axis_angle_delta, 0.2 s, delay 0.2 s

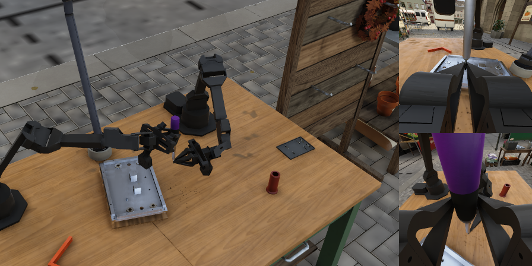R 357 116 1049, -12 93 -36, 99 13 0, 31. L 361 126 916, -28 -95 -11, -96 29 0, 2. Camera 1455 -764 2194, -58 52 -63, 63 77 7

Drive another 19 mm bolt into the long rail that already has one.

right position: 0.1 0.0 0.0; gripper: 2.1
left position: 0.0 0.0 0.2; rotation: -0.23 -0.97 0.00 0.2; gripper: 0.0
